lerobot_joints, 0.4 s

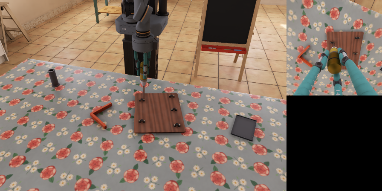R joints -19 -8 28 117 -10 40 -43, 500 207 189, 0 0 -100, -87 50 0, 36. Torso joints 803. Base. Camera 1403 489 766, -76 -24 -60, -29 96 -1
{"j1.pos": -19.3, "j2.pos": -8.3, "j3.pos": 28.4, "j4.pos": 116.9, "j5.pos": -9.8, "j6.pos": 40.0, "j7.pos": -42.5, "grip.pos": 28, "t1.pos": 803.0, "forward.pos": 0.0, "left.pos": 0.0, "turn_left.pos": 0.0}

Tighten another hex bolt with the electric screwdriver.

{"j1.pos": -16.7, "j2.pos": -12.5, "j3.pos": 28.7, "j4.pos": 118.2, "j5.pos": -9.3, "j6.pos": 38.2, "j7.pos": -40.4, "grip.pos": 0, "t1.pos": 803.3, "forward.pos": 0.0, "left.pos": 0.1, "turn_left.pos": 0.0}
